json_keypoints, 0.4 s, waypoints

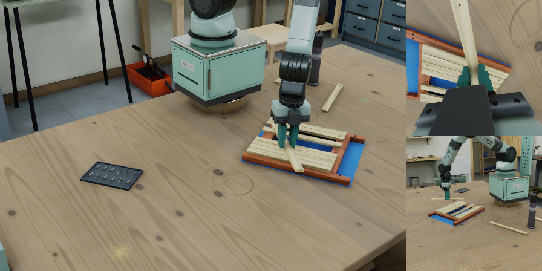R 451 -103 89, -1 -1 -100, -46 -89 1, 21. Camera 1258 -960 778, -71 50 -50, 58 82 0
{"arm": {"points": [452.3, -102.4, 208.8, 460.4, -85.4, 88.5, 441.5, -121.4, 89.0]}}

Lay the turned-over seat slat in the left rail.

{"arm": {"points": [426.6, -49.2, 206.3, 424.4, -40.1, 86.2, 424.0, -60.6, 86.4]}}
